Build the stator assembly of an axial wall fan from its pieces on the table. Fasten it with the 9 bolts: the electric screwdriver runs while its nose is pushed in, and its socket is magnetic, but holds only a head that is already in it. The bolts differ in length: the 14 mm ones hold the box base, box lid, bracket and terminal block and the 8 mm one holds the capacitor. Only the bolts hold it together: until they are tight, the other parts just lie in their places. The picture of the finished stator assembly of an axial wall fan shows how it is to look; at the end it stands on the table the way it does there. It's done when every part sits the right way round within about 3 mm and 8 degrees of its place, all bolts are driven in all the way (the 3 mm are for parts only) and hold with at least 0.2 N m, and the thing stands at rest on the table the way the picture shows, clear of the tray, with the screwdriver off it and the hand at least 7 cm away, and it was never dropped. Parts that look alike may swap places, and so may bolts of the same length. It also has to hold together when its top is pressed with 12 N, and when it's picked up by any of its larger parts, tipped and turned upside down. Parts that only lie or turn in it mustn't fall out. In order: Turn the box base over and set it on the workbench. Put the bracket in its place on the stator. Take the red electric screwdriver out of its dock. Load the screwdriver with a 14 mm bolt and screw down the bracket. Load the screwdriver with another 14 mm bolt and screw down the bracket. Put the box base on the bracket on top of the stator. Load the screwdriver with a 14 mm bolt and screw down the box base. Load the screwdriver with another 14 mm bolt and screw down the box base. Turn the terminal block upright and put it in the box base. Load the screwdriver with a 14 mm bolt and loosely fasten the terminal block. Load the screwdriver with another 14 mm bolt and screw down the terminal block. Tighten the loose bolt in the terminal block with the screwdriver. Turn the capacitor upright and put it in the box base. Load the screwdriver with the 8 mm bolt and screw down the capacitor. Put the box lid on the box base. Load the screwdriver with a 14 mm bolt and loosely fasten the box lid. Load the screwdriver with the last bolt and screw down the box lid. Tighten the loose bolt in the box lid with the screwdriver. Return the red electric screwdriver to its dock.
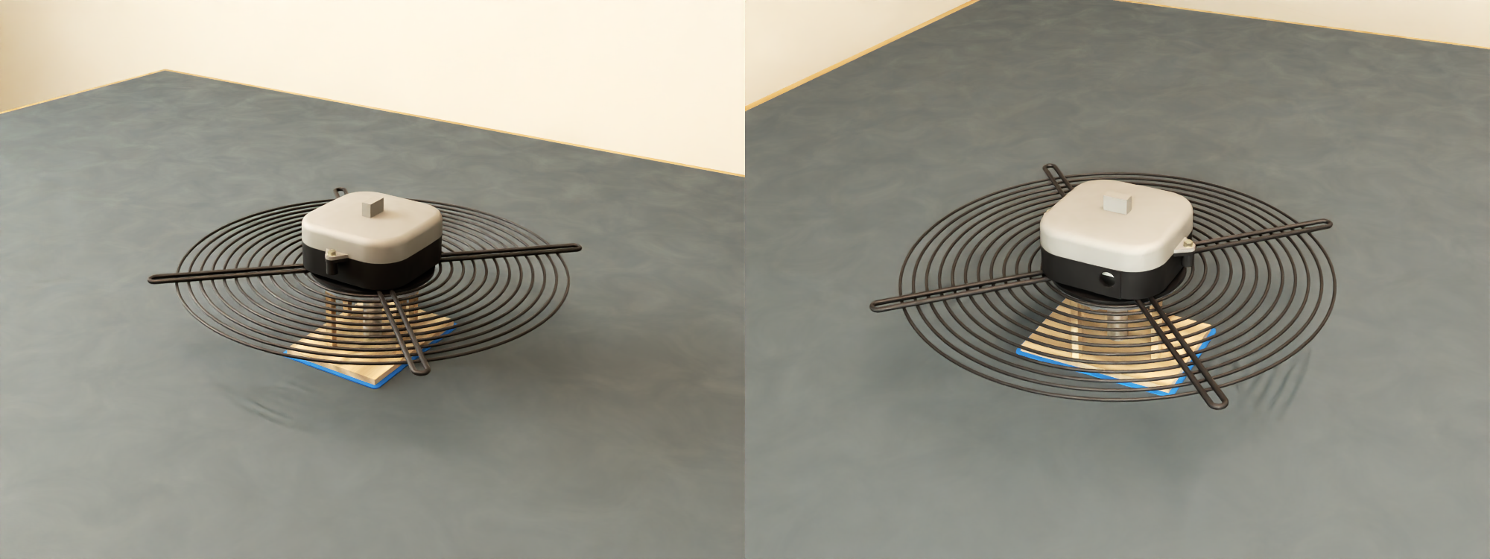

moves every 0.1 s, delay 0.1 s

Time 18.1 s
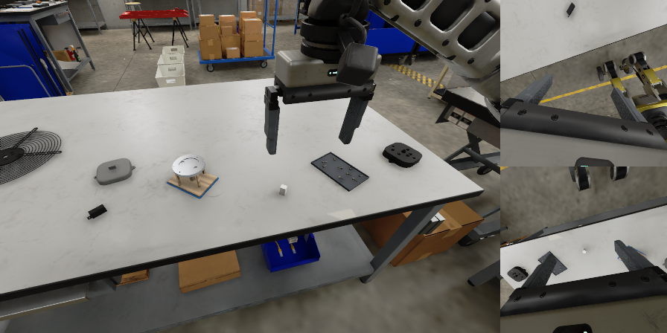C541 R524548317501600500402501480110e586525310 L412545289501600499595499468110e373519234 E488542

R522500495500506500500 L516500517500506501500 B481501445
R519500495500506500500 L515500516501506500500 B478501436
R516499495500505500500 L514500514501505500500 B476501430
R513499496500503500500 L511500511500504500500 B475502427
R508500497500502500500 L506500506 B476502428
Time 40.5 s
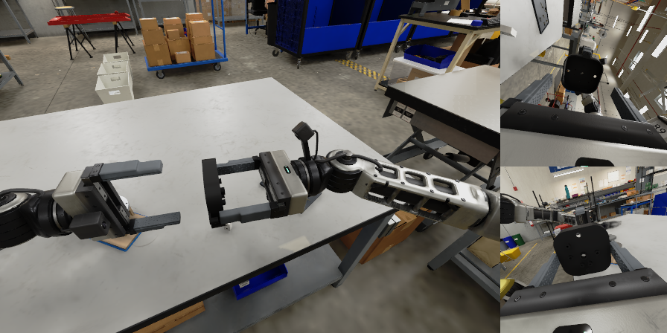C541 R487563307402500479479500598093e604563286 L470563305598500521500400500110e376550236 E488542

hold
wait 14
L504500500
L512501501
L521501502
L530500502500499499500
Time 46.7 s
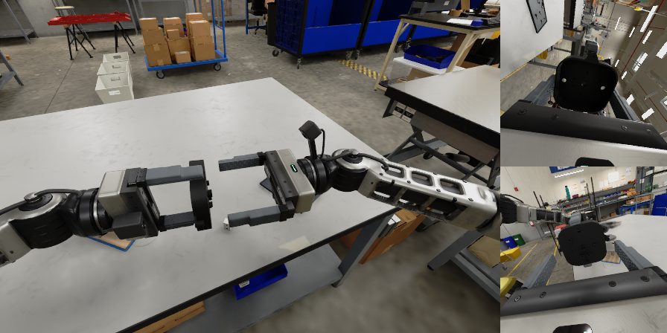C541 R491563308402500479479500598110e607561284 L482564305597505522506400497094e378551243 E488542

R543496509494500485500 L492506499513505529500
R542495507490502476500 L492505499513507529500
R542497504487504467500 L492504499512509529500
R541497504486508461500 L492504499511510529500
R541496506486511459500 L491504499510511529500
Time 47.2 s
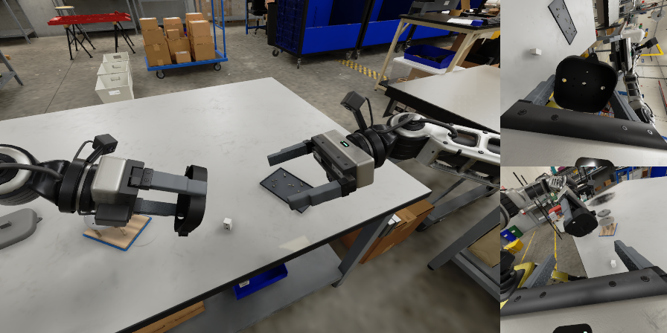C541 R514561312407531479485520597110e619542276 L478566304585549518553420472094e377527249 E488542

R542495508488515459500 L490503498509513529500
R544495509490518460500 L490503498508515528500
R546494508493520460500 L490502498506517527500e520469520
R546492507495521461500 L490502498505517527500
R544491506498521463500 L489501498503518527500
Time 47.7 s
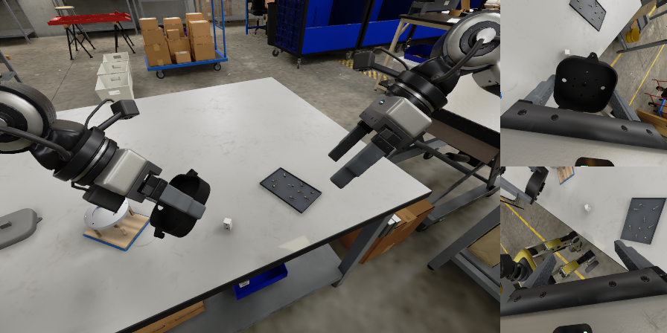C541 R538559316448585490536533587110e619533278 L473569303553584511573461444094e385509258 E488542

R540492506500521466500 L489501497501519527500
R531494505502517474500 L490499498500518525500
R520496504502511483500 L491499499498517522500
R510498502501505490500 L493500499497514517500
L495500499498509511500
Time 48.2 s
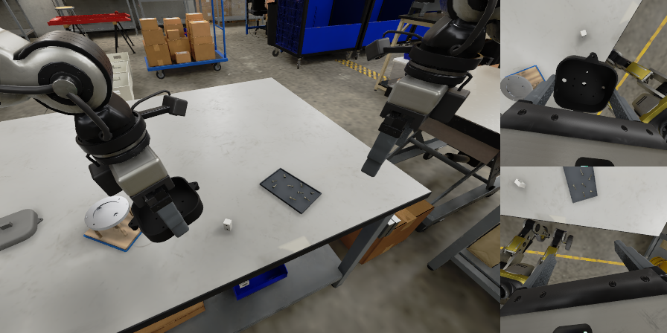C541 R557555319497600500573502568110e615529285 L467569302510599502560495420094e399497268 E488542

L497500499499504505500
hold
L500501500500500500500
hold
hold
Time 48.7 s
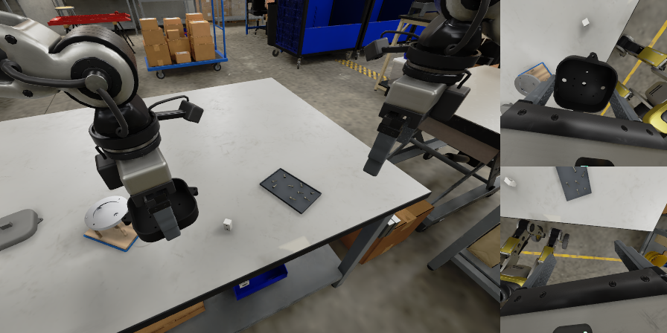C541 R558555320501600500574500567110e614529286 L466569302500600500553500415094e403496271 E488542

hold
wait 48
L501500503
L502502508500499500500
L504505518500497500500e511501508
L506508530500494500500
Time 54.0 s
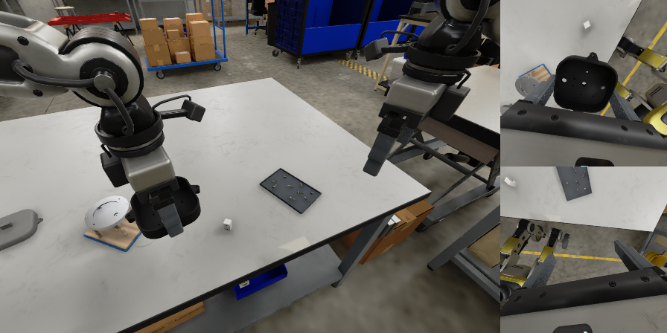C541 R558555320501600500574500567110e614529286 L466570304500600500554499416094e404496272 E488542

L509508540500492500500
L511509544500491500500
L512510546501491500500
L512511547501490500500
L511511547501490500500
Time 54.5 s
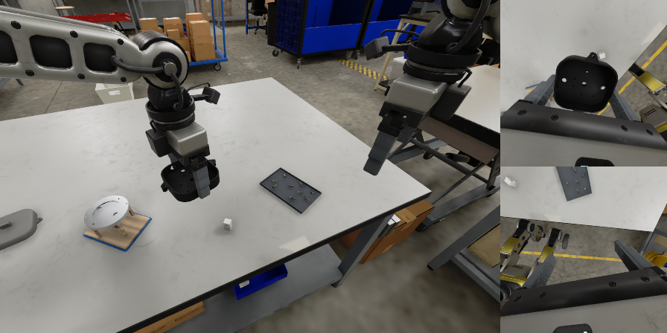C541 R558555320501600500574500567110e614529286 L472575327500600499567499426094e416501281 E488542

L511511546501491500500
L509513542501492500500
L508517536501492500500
L506521528500494500500
L505525519500496500500
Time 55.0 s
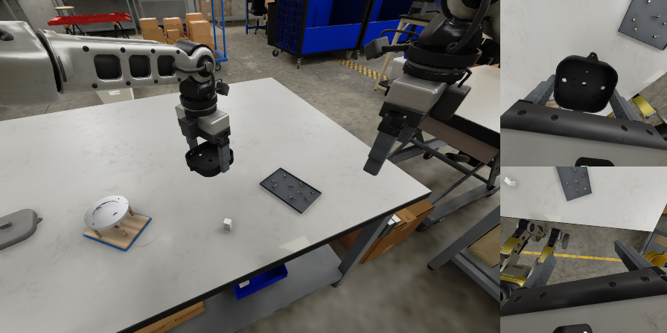C541 R558555319501600500574500567110e614529286 L477582349501600499578499437094e434513291 E488542

L503530511
L501535504501499500500
L499537501
L500537500
L501532501
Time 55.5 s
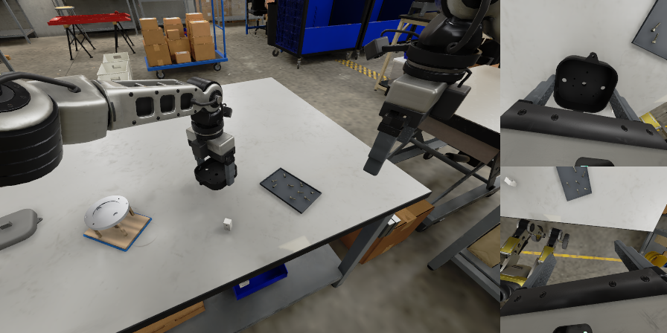C541 R558555320501600500574500567110e614529286 L478600353501600499580499440094e441526293 E488542

L501523501
L501514501
hold
L500501500
hold
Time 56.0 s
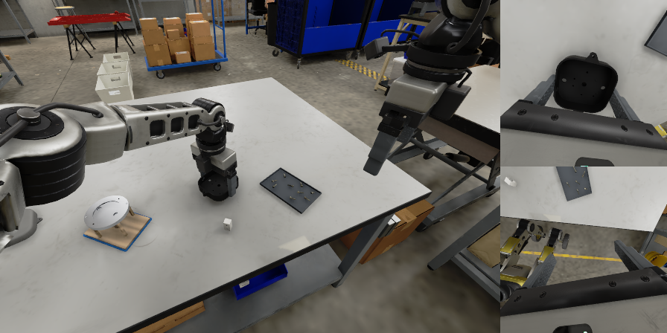C541 R558555320501600500574500567110e614529286 L478609353501600499580499439094e444533293 E488542

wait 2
L500501500
L499505500
L499507500
L500505500
hold
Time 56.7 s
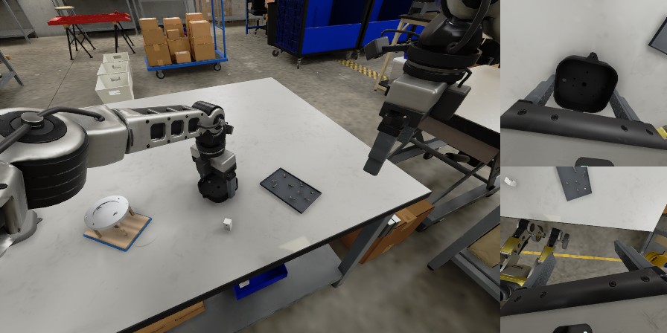C541 R558555320501600500574500567110e614529286 L478611353501600499580499440094e444534293 E488542

hold
hold
hold
L500501500500500500514
L500501500500500500513
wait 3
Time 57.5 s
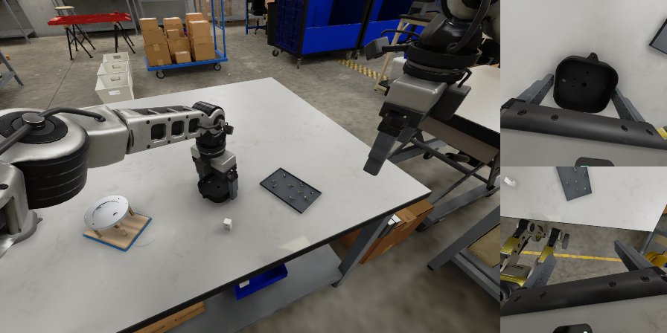C541 R558555320501600500574500567110e614529286 L478611353500600499580499440107e444534293 E488542

hold
hold
hold
L500500500
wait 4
L500499500
L500494500
L500487500
L500474500
L499465498e492473500
L490464494500502500500
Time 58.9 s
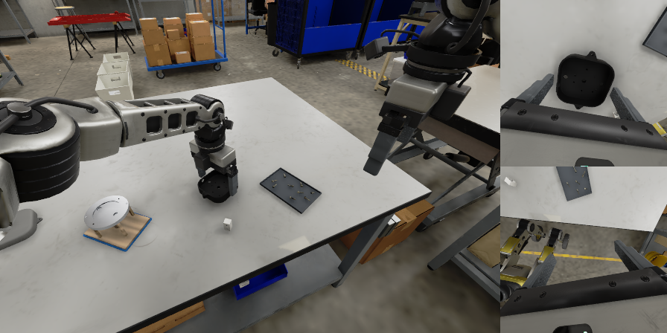C541 R558555319501600500574500567110e614529286 L478605353501600499580499440107e443530293 E488542

L479471488500504500500
L469480482500505500500
L462484478500506500500
L459487476499507500500
L458489477499507500500
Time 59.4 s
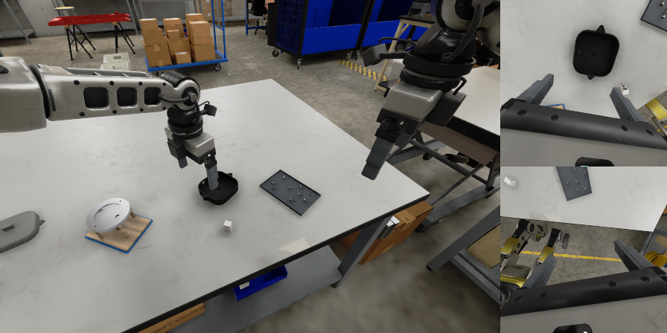C541 R558557319501600500574500567110e615530285 L465593346500600500575500434107e424518290 E488542

L458489478499507500500e462486477
L457487478500507500500
L458487479500507500500
L459488480499506501503
L461490481499506501500
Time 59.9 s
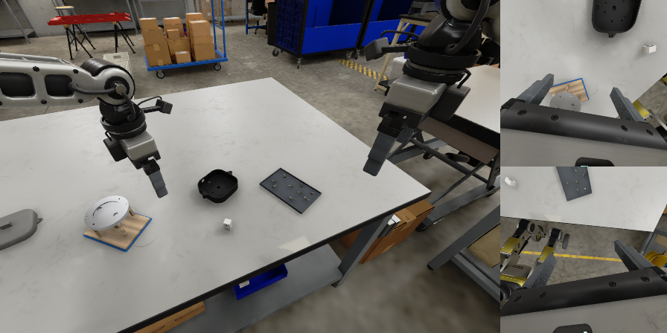C541 R558555320500600500574500567110e614529286 L443584334501600501566500425107e403509277 E488542

L462489482499507500500
L462491482500507500500
L465498483500505500500
L478510489499503500500e489503486
L491520495
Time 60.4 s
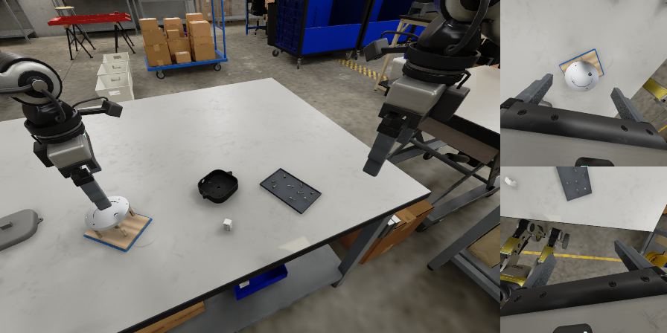C541 R558555320500600500574500567110e614529286 L422580324500600501557500417110e388508262 E488542

L499516498
hold
R500500500 L500500500
hold
hold
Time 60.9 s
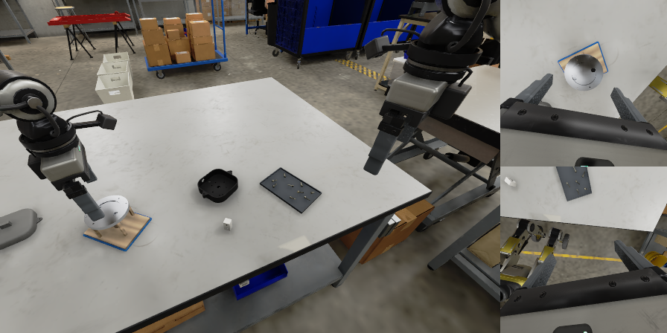C541 R558554320501600500574500567110e614529286 L420585322500600499556499417110e387509262 E488542

hold
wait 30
R500498500e501495499 L500499499
R500490500 L499495495500497500500
R500483499e499488501 L497490489501494500500
R500479499e498486502 L494484480500488500500e489495479
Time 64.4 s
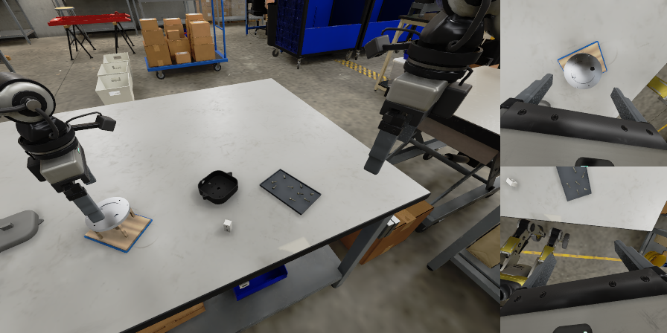C541 R558553320501600500574500567110e614529286 L420585321500600500558499419110e387510261 E488542

R500481500 L492477473500484500500
R500489500 L491472467500481500500
Re499495500 L491467465500480500500
R500500500 L491468463499480500500
L492468463499480500500e487505464
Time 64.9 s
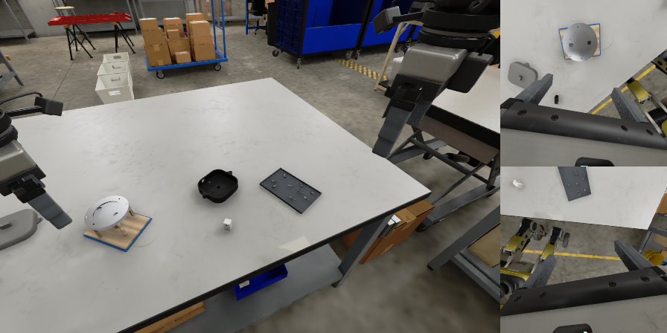C541 R558546319501600500574500567110e613523287 L415570305500600501581500441110e380505245 E488542

L492469466499481500500
L491472470499483500500
L494479478499487500500
L496487486499492500500
L498494493
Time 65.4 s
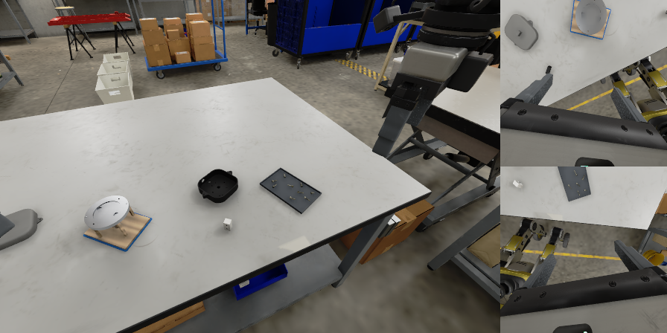C541 R558546320501600500574500567110e613523287 L411556290500600500595500468110e374508228 E488542

hold
hold
hold
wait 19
B500500501
R498500501 L499500498500499500500 B499500506
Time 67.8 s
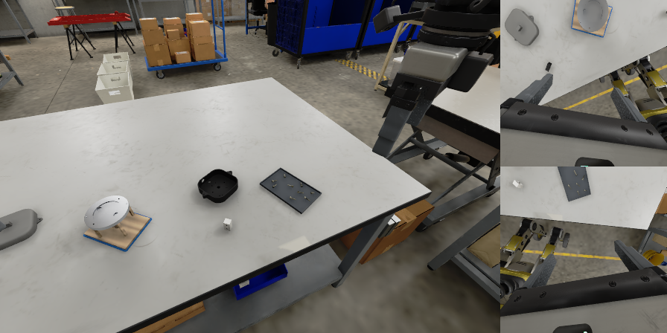C541 R558546320501600500574500567110e613523287 L411555288500600500595500469110e374508227 E488542

R495500503500499500500 L497500496500498500500 B497500513
R491500504500497500500 L494500492500498500500 B496500521
R489500505500497500500 L493500490500497500500 B494500527
R489500505500497500500 L493500490500497500500 B493500534
R490500505500497500500 L493499490500497500500 B492500540
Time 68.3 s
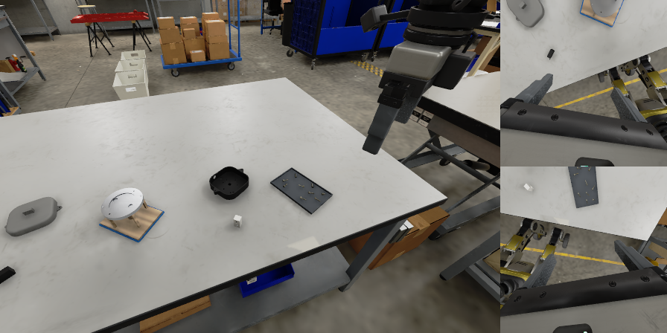C541 R554546322501600500572500570110e612522289 L409555285500600500596500473110e373511226 E488542

R489500505500497500500 L493499490500497500500 B491499546
R489500505500497500500 L493500491500497500500 B490499552
R490500504500497500500 L494500491500497500500 B489499557
R490500503 L494500491 B487500562
R491500503500498500500 L494500491500498500500 B486500567
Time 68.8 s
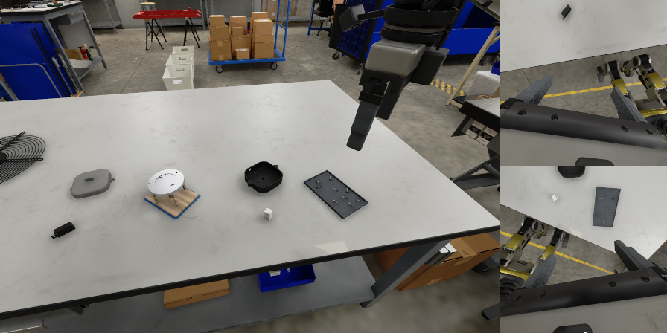C541 R548546324501600499568500574110e608522293 L405555280500600500598500478110e372516222 E488542

R491499503501498500500 L495500492500497500500 B486499571
R492499503501498500500 L496500493 B485498574
R494500503500498500500 L497500494500498501500 B485499577
R494500502500498500500 L497500494 B484499580
R494500502 L497500495500499500500 B484499582
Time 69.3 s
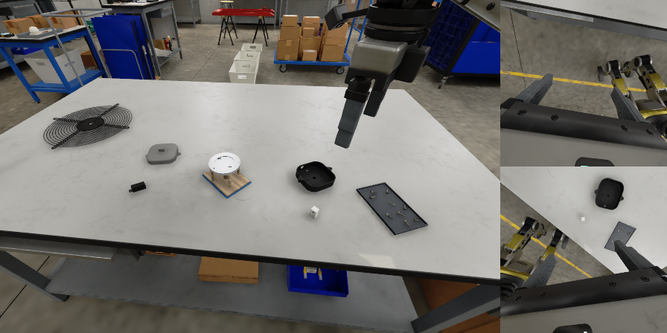C541 R544546326501600500565500576110e605521296 L402555276500600500598500482110e371520219 E488542

R496500501500499500500 L498500496500499500500 B483499584
R497500501 L499500497 B483499584
R498500501500499500500 L499500498 B483498584
B483498584
B483499584
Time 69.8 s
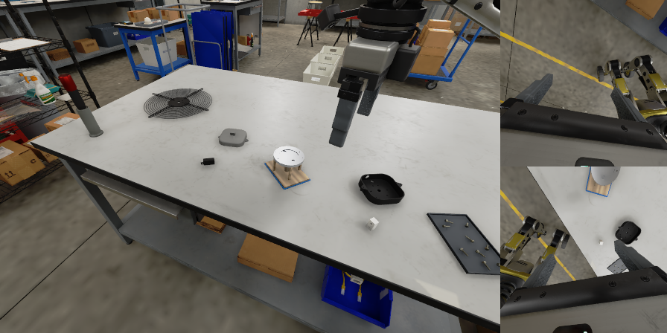C541 R542546327501600499564500577110e603521297 L402555274500600500599500483110e371522217 E488542

R500500499 B484499582
R501500499 L500500501 B485499579
R504500499500501501500 L502500503 B485499577
R505500499 L503500504499501500500 B485499574
R505500498501501500500 L503500504 B486499570
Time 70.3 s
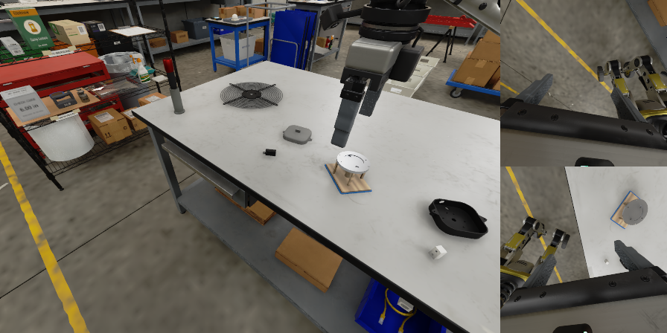C541 R543546326500600499564500577110e604521297 L402555275500600500599500483110e371521217 E488542

R506500498500502500500 L503500506500502500500 B487499566
R507500498500502500500 L504500507500502500500 B488499561
R508500497500502500500 L504500507500502500500 B489499556
R508500496500502500500 L505500507500502500500 B490500551
R509500496500502500500 L505500508500502500500 B491500545
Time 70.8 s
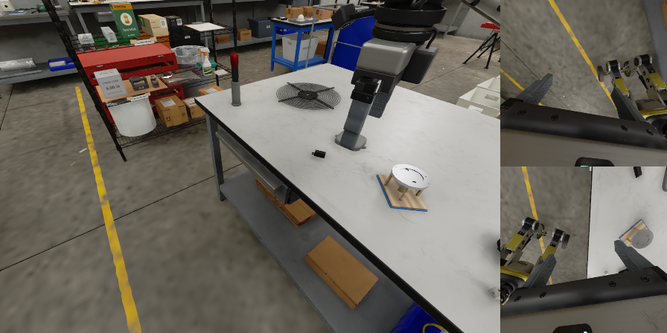C541 R547546325500600500567500575110e606521295 L404555278500600500598500479110e372518219 E488542

R509500496500503500500 L505500509500502500500 B492500539
R510500496500503500500 L507499509500503500500 B493500532
R511501496500503500500 L507499510500503500500 B495500525
R512500495500503500500 L507500510500503500500 B496500519
R512500495500503500500 L507500511500503500500 B498500512
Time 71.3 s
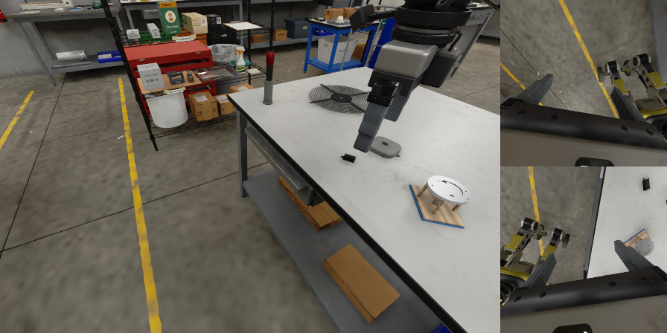C541 R552546322500600500570500571110e609522292 L407555283500600500597500475110e372514222 E488542

R511500495500503500500 L507500510500503500500 B499500505
R510500495500503500500 L507500510500503500500e503489509 B503500501
R509500496 L506500508500503500500 B508500500
R505501498499501500500 L504500505 B515500500
R502501500 B522500500
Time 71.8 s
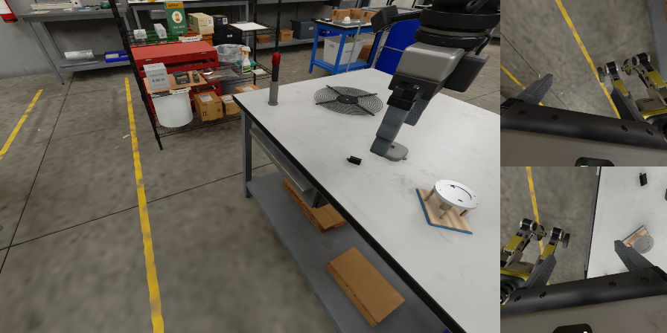C541 R557546320500600500574500568110e613523287 L411555288500600500595500469110e374509226 E488542

R501500500 L500501502 B529500500
B535500500
L500500501 B541500500
B546500500
B551500500
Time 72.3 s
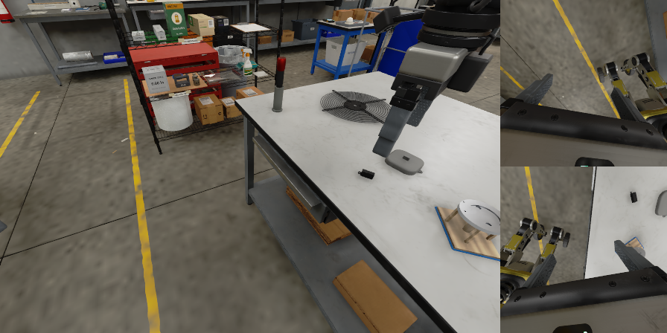C541 R558546320500600500574500567110e614523285 L411555289500600500595500469110e375509225 E488542

B556500501
B560500501
B563500500
B566500500
B569500500
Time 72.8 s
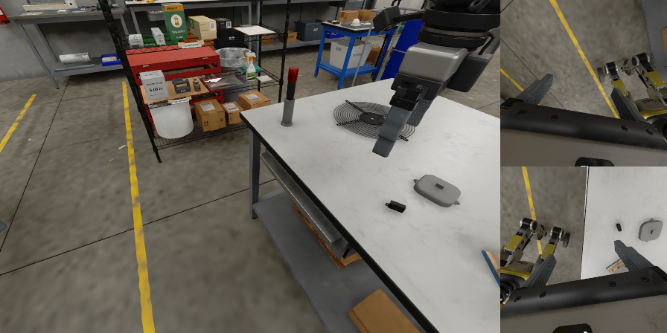C541 R558546320500600499574500567110e614523284 L411555288500600500595500469110e375509224 E488542

B571500500
B572500500
B573500500
B573500500
B573500500
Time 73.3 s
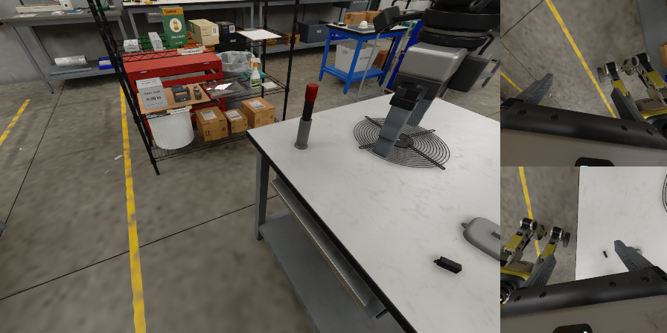C541 R558546320500600499574500567110e614523283 L411555288500600500595500469110e375509223 E488542

B571500500
B569500500
B567500500
B564500501
B561500501
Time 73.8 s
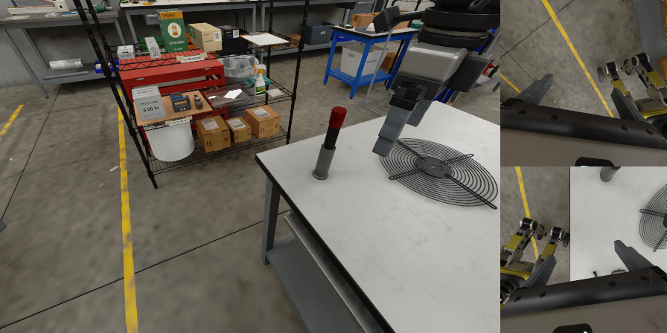C541 R558546320500600499574500567110e614523284 L411555288500600499595500469110e375508224 E488542

B557500500
B552500500
B546500500
B541500500
B536500500
